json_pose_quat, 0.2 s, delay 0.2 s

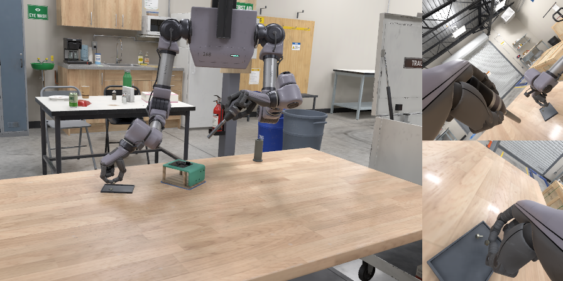R 460 -411 20, 8 4 -100, 33 -94 -1, 0, tips 15 40 108, 21 52 110, 5 44 67, -12 41 60, -27 39 54. L 480 15 308, 14 -69 -71, 3 72 -69, 25, tips 15 -28 124, 22 -68 125, 5 -68 125, -12 -43 56, -28 -40 51. Base. Camera 1977 -161 560, -97 7 -23, 6 100 6
{"right": {"position": [0.460, -0.411, 0.020], "rotation": [0.015, -0.984, -0.169, -0.045], "gripper": 0.000, "thumb": [0.015, 0.040, 0.108], "index": [0.021, 0.052, 0.110], "middle": [0.005, 0.044, 0.067], "ring": [-0.012, 0.041, 0.060], "little": [-0.027, 0.039, 0.054]}, "left": {"position": [0.480, 0.015, 0.308], "rotation": [0.069, -0.013, 0.925, -0.373], "gripper": 0.025, "thumb": [0.015, -0.028, 0.124], "index": [0.022, -0.068, 0.125], "middle": [0.005, -0.068, 0.125], "ring": [-0.012, -0.043, 0.056], "little": [-0.028, -0.040, 0.051]}, "base": [0.000, 0.000, 0.000]}

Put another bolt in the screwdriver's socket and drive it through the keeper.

{"right": {"position": [0.459, -0.411, 0.038], "thumb": [0.016, 0.044, 0.106], "index": [0.020, 0.046, 0.106], "middle": [0.005, 0.045, 0.064], "ring": [-0.012, 0.042, 0.057], "little": [-0.027, 0.040, 0.053]}, "left": {"position": [0.481, 0.015, 0.309], "gripper": 0.010, "thumb": [0.018, -0.057, 0.113], "index": [0.022, -0.053, 0.121], "middle": [0.004, -0.054, 0.119], "ring": [-0.012, -0.042, 0.056], "little": [-0.027, -0.039, 0.051]}}
